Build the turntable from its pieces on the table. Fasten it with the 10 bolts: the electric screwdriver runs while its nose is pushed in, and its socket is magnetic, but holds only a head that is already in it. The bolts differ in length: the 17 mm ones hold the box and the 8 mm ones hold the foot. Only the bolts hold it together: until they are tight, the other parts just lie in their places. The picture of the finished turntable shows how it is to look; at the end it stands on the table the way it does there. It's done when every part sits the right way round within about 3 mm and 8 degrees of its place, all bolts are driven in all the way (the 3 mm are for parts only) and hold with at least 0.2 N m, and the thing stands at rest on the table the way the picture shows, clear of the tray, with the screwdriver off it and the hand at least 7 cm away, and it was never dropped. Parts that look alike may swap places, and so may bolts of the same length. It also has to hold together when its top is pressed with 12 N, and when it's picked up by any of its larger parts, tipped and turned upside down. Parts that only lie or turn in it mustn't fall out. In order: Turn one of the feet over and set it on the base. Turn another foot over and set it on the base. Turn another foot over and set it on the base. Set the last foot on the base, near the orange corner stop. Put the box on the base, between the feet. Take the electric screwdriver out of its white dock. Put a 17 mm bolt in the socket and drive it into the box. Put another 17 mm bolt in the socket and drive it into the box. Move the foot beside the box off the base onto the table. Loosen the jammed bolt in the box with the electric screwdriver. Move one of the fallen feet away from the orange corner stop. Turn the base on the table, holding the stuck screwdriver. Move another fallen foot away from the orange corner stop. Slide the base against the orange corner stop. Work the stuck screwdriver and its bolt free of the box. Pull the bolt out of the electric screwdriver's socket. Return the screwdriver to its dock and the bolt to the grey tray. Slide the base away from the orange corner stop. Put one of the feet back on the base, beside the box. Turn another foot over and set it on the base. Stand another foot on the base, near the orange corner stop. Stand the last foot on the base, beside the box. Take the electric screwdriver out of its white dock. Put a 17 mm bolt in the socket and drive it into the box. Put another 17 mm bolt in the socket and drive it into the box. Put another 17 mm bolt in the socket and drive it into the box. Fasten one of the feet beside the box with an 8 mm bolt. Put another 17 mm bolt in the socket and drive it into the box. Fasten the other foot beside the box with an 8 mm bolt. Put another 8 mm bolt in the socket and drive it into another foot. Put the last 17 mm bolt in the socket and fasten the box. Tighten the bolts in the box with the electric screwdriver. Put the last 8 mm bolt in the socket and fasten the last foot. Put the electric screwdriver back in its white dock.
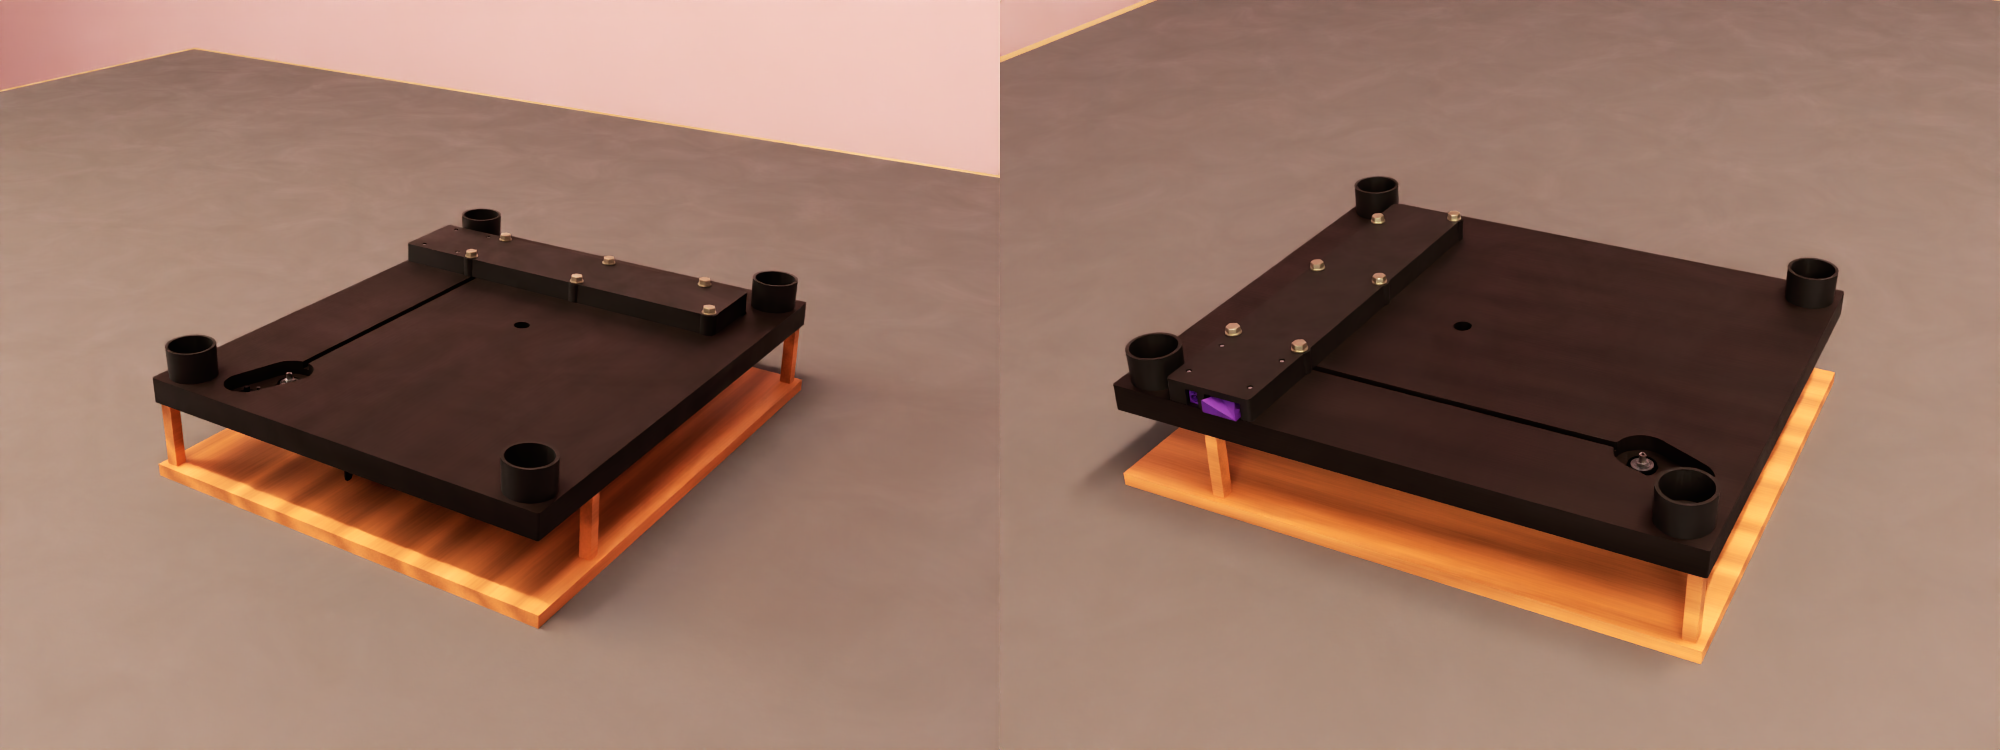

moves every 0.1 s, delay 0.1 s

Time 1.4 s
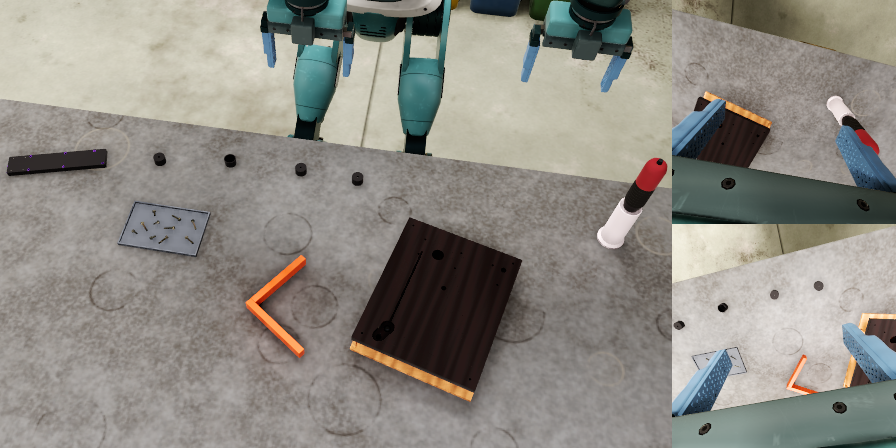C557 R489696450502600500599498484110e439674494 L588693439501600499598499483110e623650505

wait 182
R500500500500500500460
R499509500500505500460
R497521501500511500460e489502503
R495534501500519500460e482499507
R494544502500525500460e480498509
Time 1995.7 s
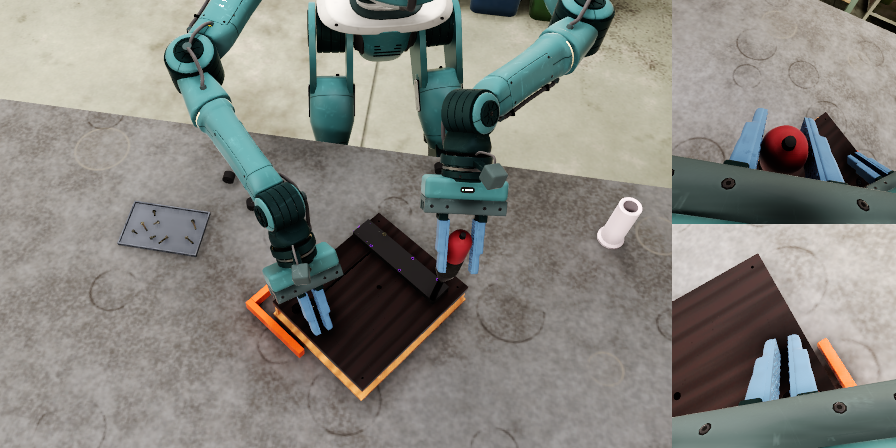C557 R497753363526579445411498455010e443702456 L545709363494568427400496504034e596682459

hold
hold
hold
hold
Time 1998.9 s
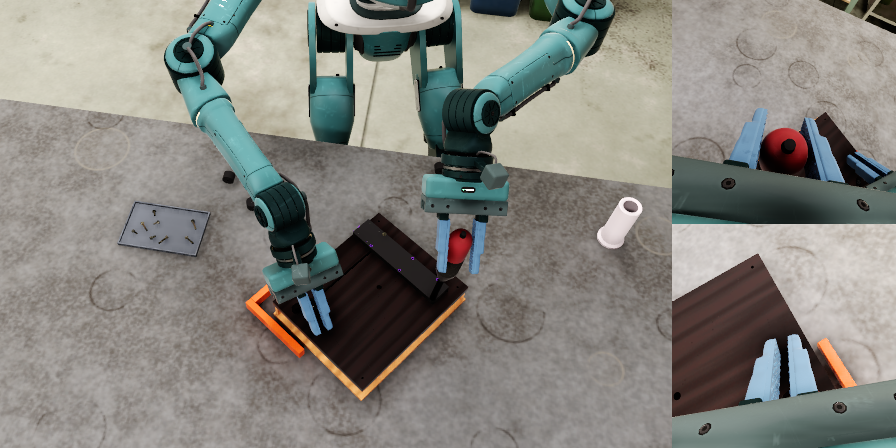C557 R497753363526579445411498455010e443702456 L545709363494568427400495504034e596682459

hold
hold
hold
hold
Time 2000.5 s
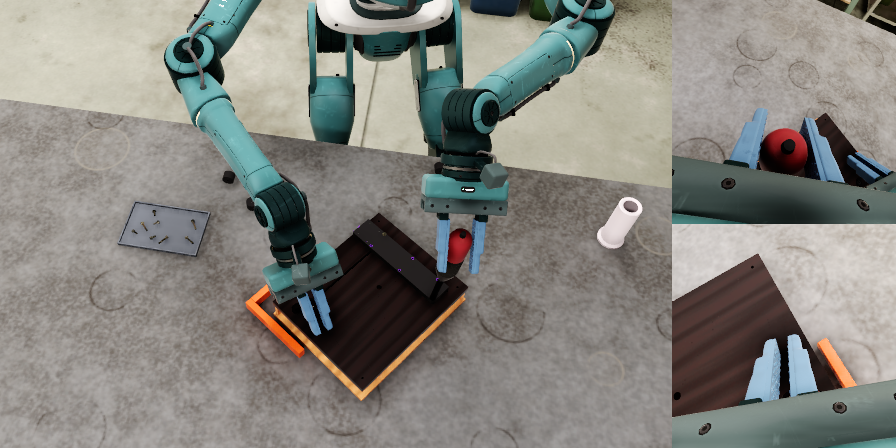C557 R497753363526579445411498455010e443702456 L545709363494568427400496504034e596682459

L504505497498500497500
L504506497498500498500
L504506497
L504506497
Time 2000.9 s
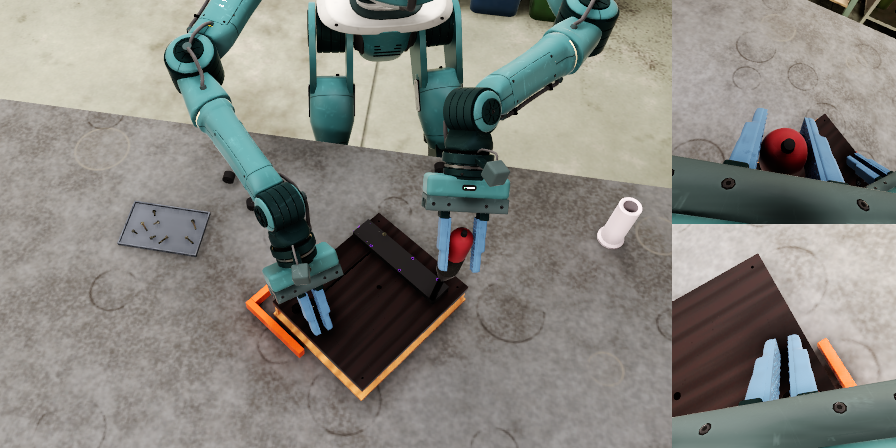C557 R497753363526579445411498455010e443702456 L545709363493566425400495504034e599682459

L505506497499499498500
L504506497498499497500
L504506497498500497500
L504507497499500498500
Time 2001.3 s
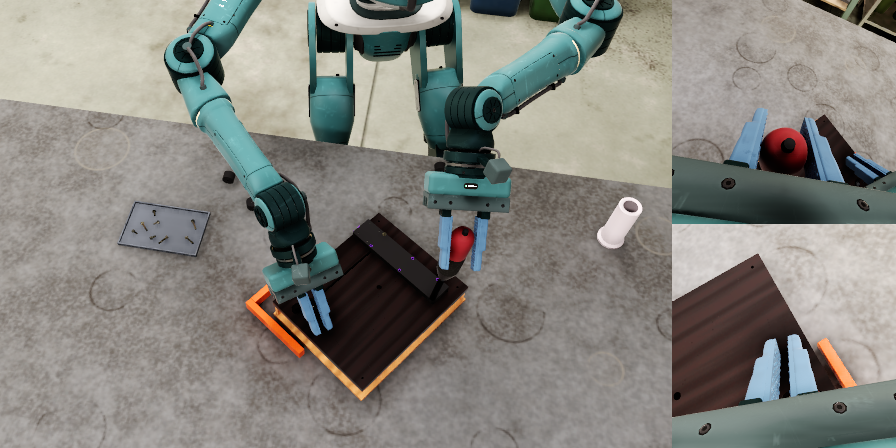C557 R497753363526579445411498455010e443702456 L546709364493565424400494504034e600683459

L504506498
L503505499499499497500
L504506499498499497500
L505506498
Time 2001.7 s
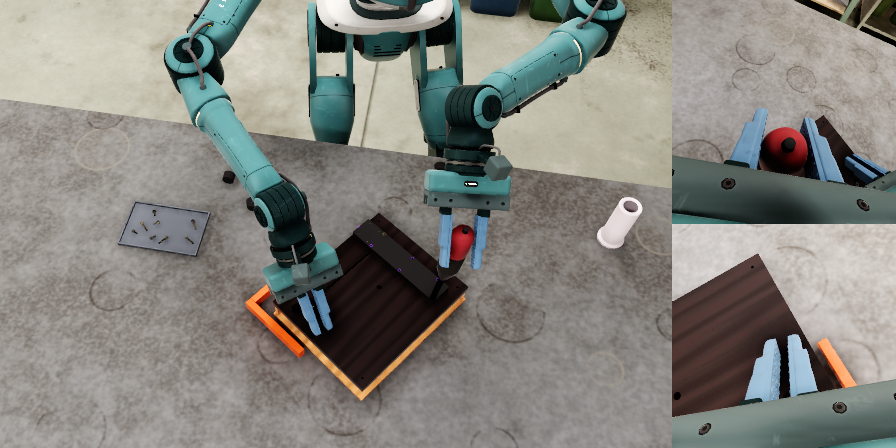C557 R497753363526579445411498455010e443702456 L546708365493564423400493504034e602683459

L505506498499500498500
L505505499
L504505499498499497500
L504506499
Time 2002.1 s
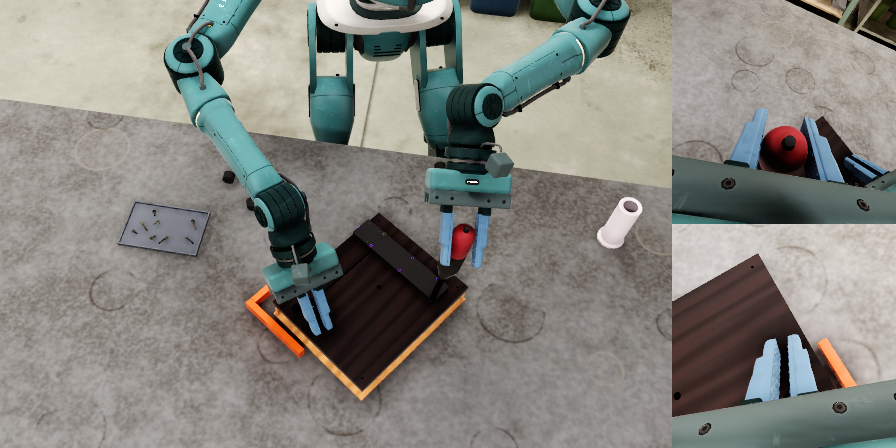C557 R497753363526579445411498455010e443702456 L546708365492562422400492504034e603683460

L504506500498499497500
hold
L504506501498499497500
L504506501
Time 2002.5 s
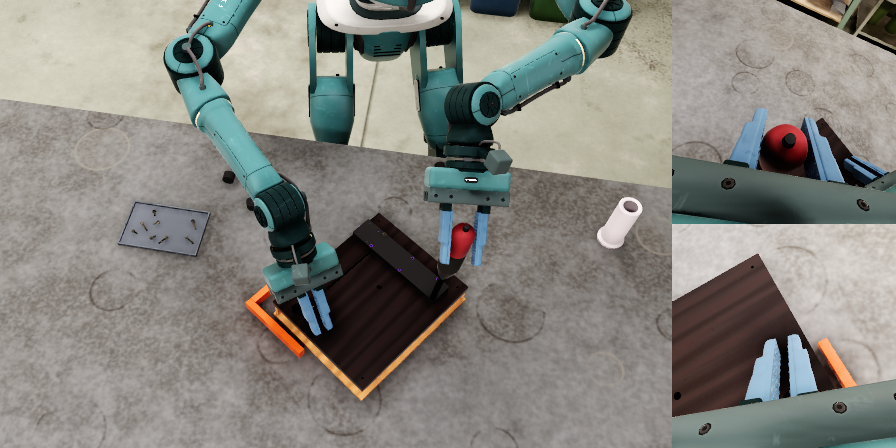C557 R497753363526579445411499455010e443702456 L546708366493561421400493504034e604683460

L504506501498500497500
hold
L504507501499499497500
L503506502
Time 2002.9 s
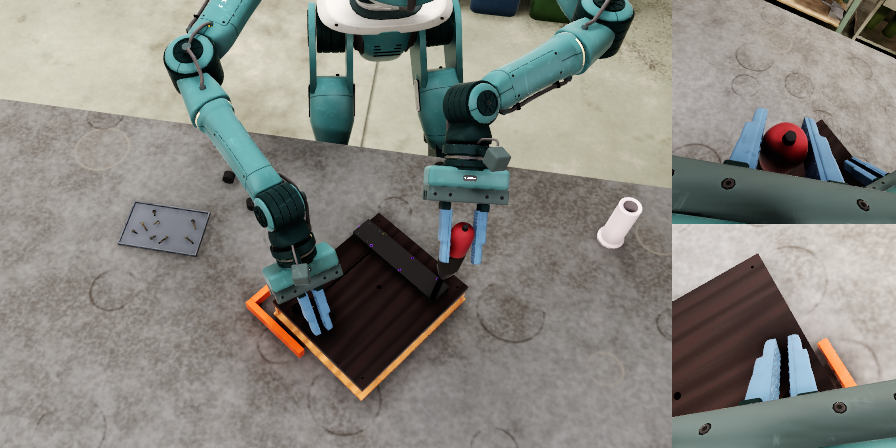C557 R497753363526579445411499455010e443702456 L546708366493559419400493503034e604683460

L504505502499501497500
L504506501
hold
hold
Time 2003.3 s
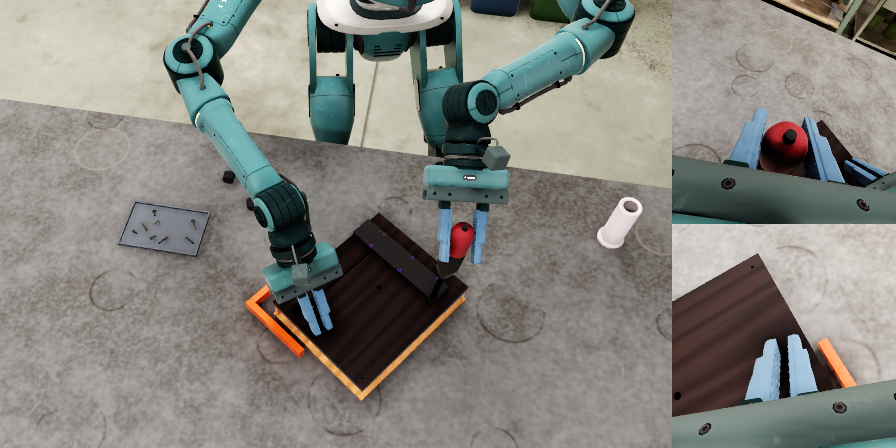C557 R497753363526579445411499455010e443702456 L546708366493558419400493504034e605683460

hold
L504506501
hold
hold
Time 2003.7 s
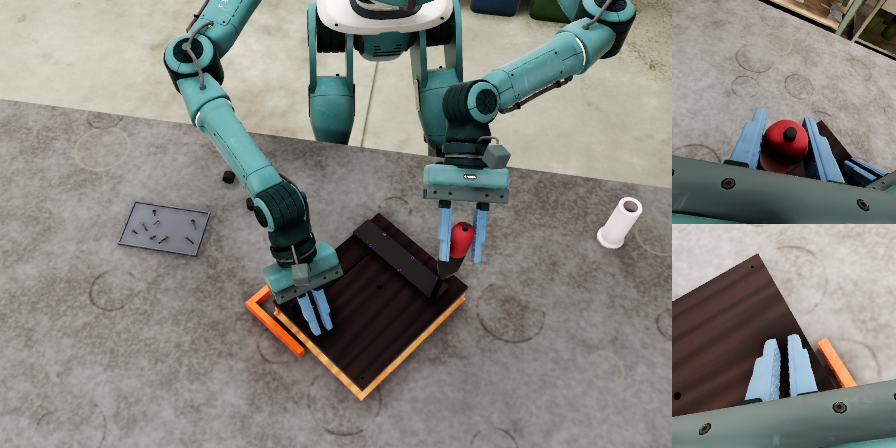C557 R497753363526579445411499455010e443702456 L546708366493558419400493504034e605684460

hold
hold
hold
L505506500500499497500
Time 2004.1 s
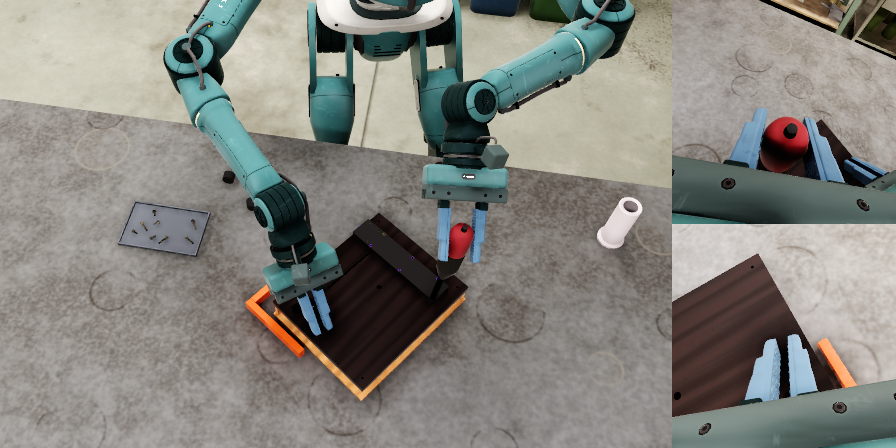C557 R497753363527579445411499455010e443702456 L546708366493558419400493504034e605683460

hold
hold
hold
L505506500
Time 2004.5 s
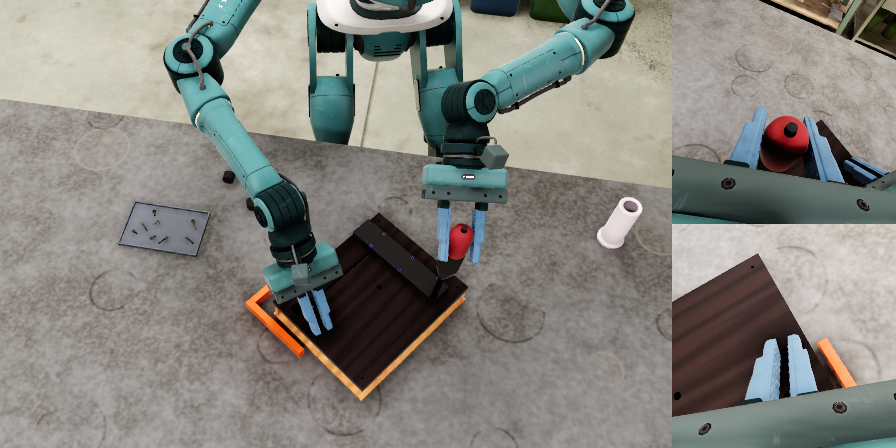C557 R497753363526579445411499455010e443702456 L545708366493558419400493504034e605683460

hold
hold
hold
hold
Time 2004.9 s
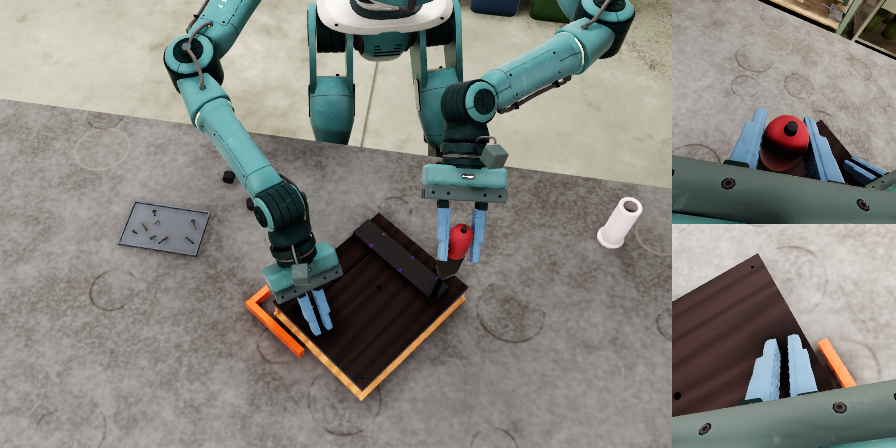C557 R497753363527579445411499455010e443702456 L545708366493558419400493504033e605683460

hold
hold
R491528504 L504506498501499497500
R491527504 L504506496502500497500
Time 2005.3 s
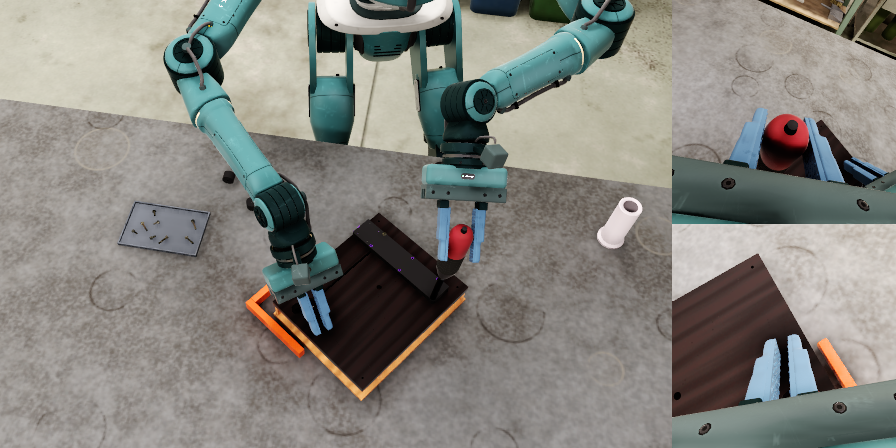C557 R497753363527579445411499455010e443702456 L545708366493558419400493504034e604683460

R491526504 L503505494503500497500
R492525504 L502505493503499497500
L502505494
hold
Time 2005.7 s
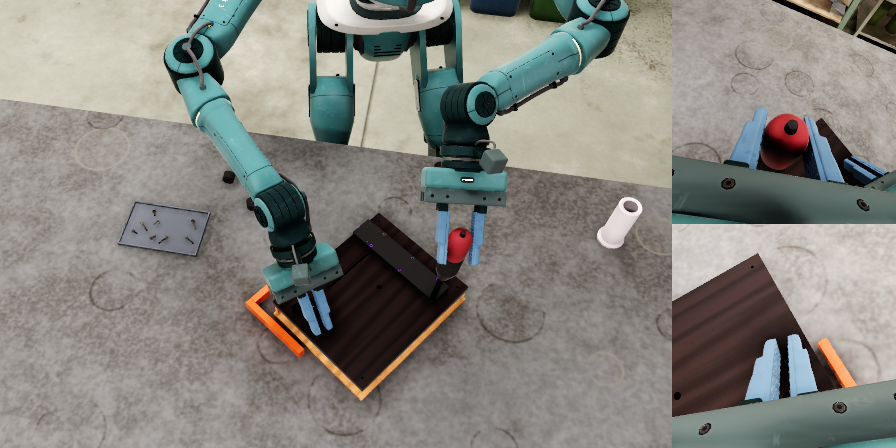C557 R497753363526579445411498455010e443702456 L545708365494561421400494504034e601683459

hold
hold
hold
hold
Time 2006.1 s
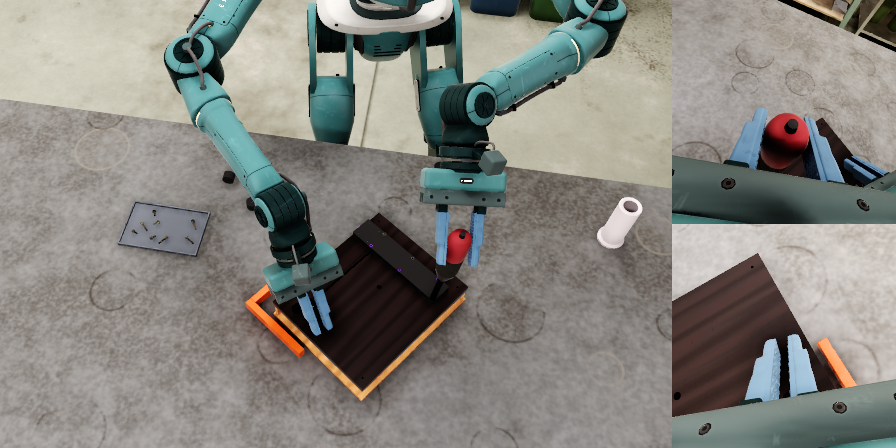C557 R497753363526579445411498455010e443702456 L545708365493562421400494504034e601683459

L503505496499500497500
hold
hold
hold
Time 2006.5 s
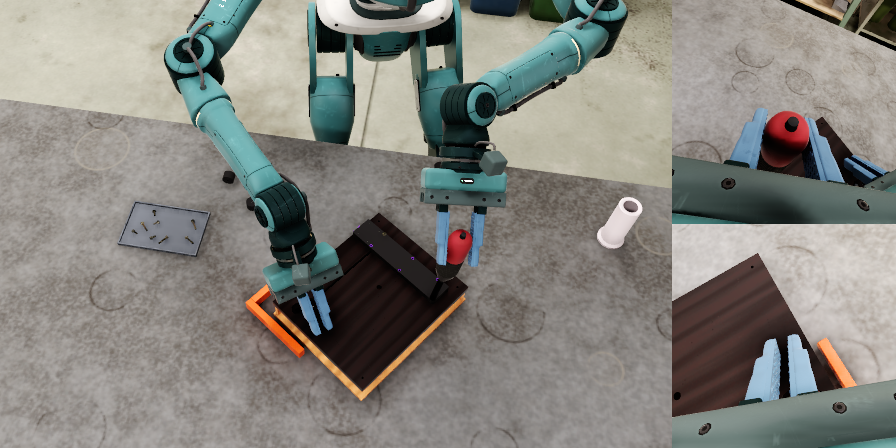C557 R497753363526579445411498455010e443702456 L545708365494562421400494504034e602683459

hold
hold
hold
hold
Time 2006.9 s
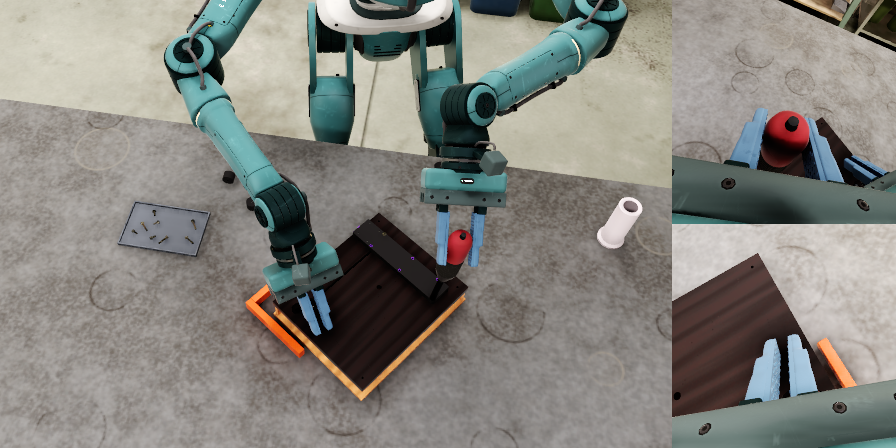C557 R497753363526579445411498455010e443702456 L545708365493561421400494504034e602683459

hold
hold
hold
hold
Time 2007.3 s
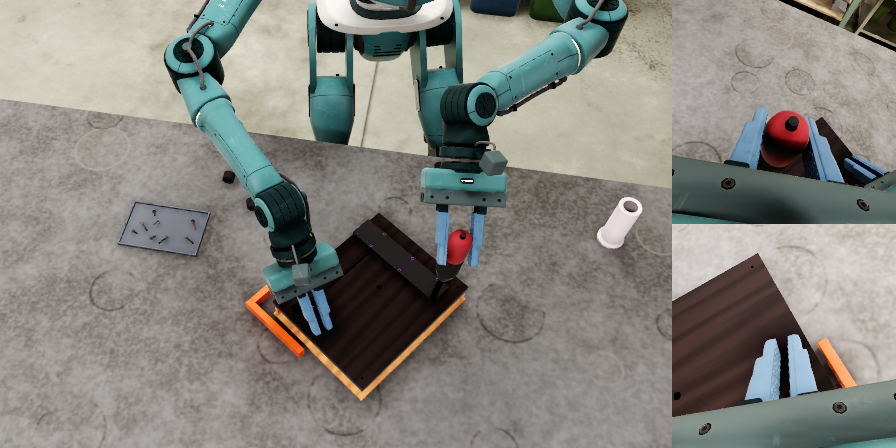C557 R497753363526579445411498455010e443702456 L545708365493561421400494504034e602683459

hold
hold
hold
hold
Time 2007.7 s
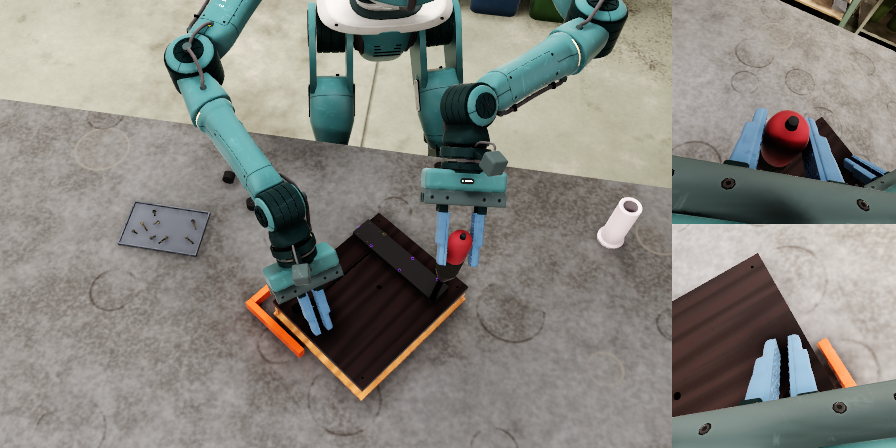C557 R497753363526579445411498455010e443702456 L545708365493561421400494504033e602683459

hold
hold
hold
L502505496
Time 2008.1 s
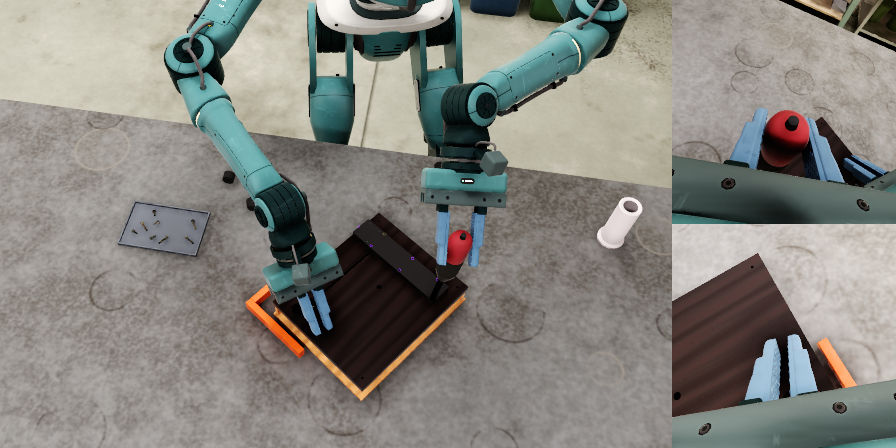C557 R497753363526579445411498455010e443702456 L545708365493562422400494504034e602683459

hold
hold
hold
hold
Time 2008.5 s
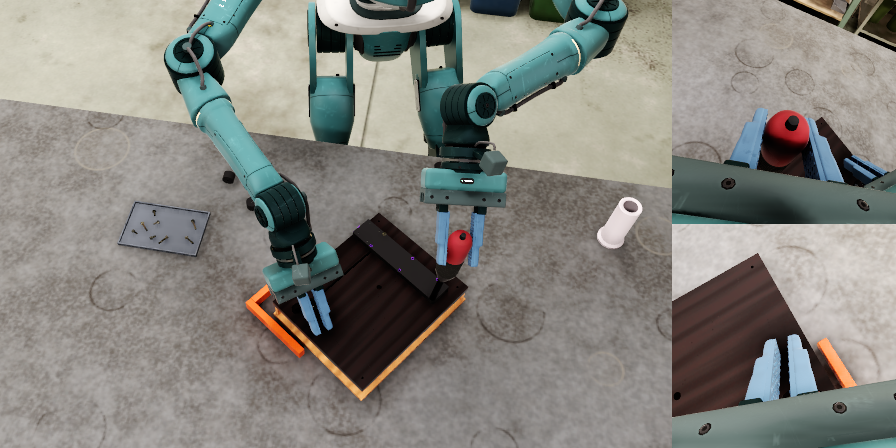C557 R497753363526579445411498455010e443702456 L545708365493562421400494504034e602683459

hold
hold
L502504496
hold
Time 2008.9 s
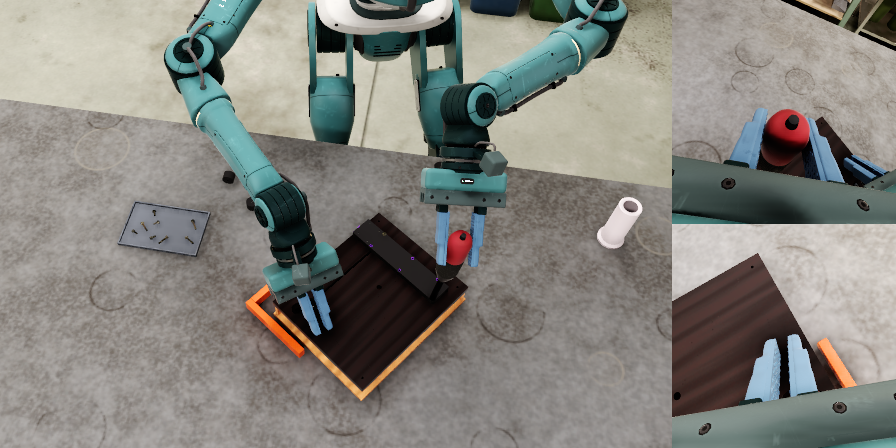C557 R497753363526579445411498455010e443702456 L545708365493562422400494504034e602683459

hold
hold
hold
L503504496
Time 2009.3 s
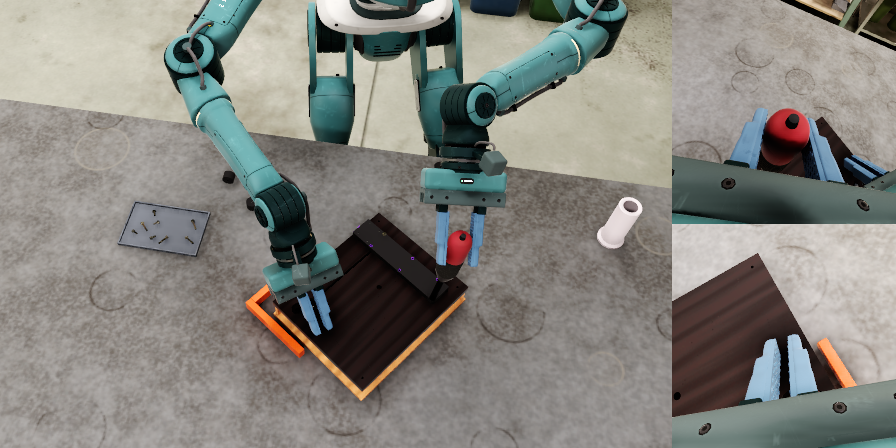C557 R497753363526579445411498455010e443702456 L545708365493562421400494504034e602683459

hold
hold
hold
hold
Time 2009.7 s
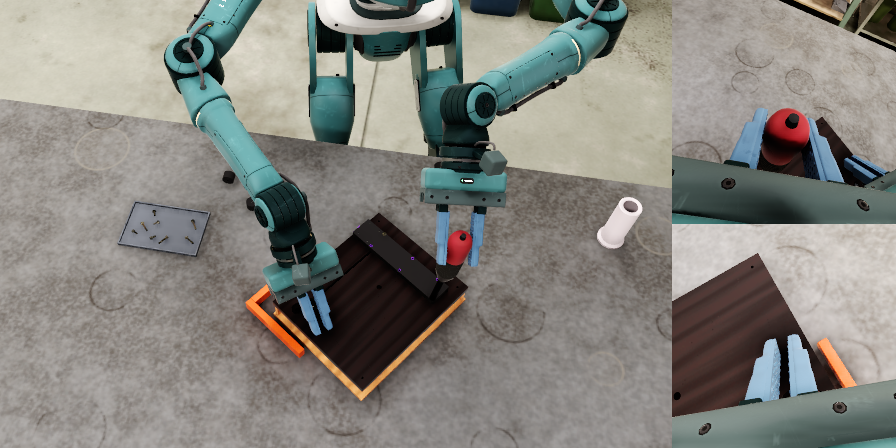C557 R497753363526579445411498455010e443702456 L545708365493562422400494504034e602683459

L503505495
hold
L502504496
hold
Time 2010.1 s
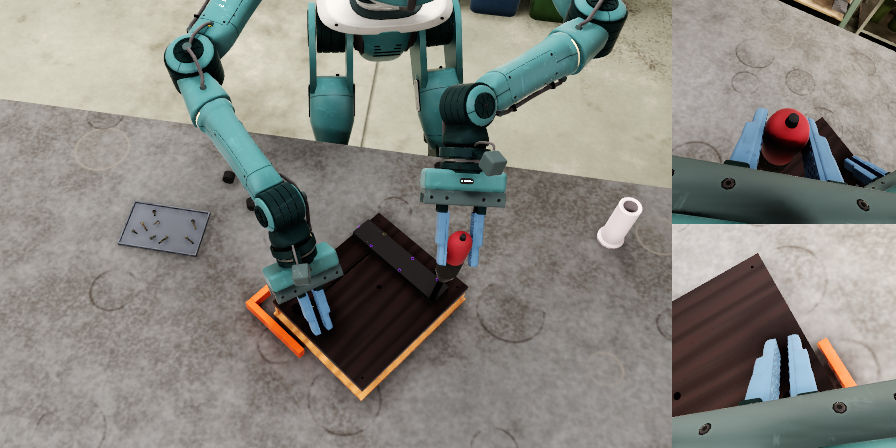C557 R497753363526579445411498455010e443702456 L545708365494562421400494504034e602683459

hold
hold
hold
hold
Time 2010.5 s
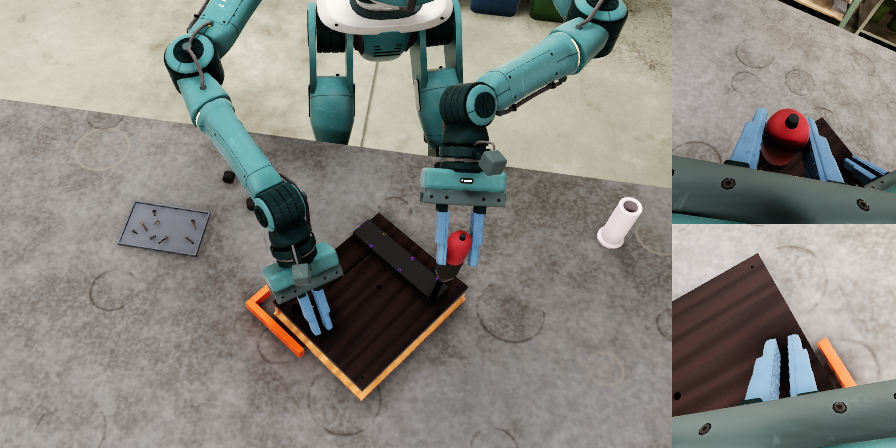C557 R497753363526579445411498455010e443702456 L545708365493562422400494504034e602683459

hold
hold
hold
hold
